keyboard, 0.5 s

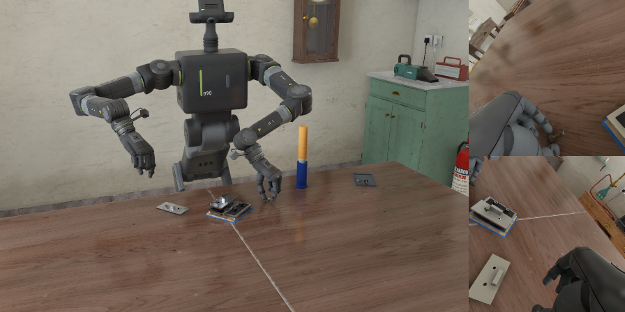R -300 519 1337, 1 100 0, 76 -1 -65, 18, tips 15 24 125, 15 69 125, 6 44 74, -9 40 66, -21 39 60. L 109 655 1426, 0 100 0, -84 0 54, 7, tips 15 -31 124, 16 -63 125, 6 -43 74, -10 -40 66, -21 -39 59. Base. Camera 671, -1 33 94, 100 2 0

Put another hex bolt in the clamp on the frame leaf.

L> f1 x7 thumb 0 -5 0 index 0 5 0
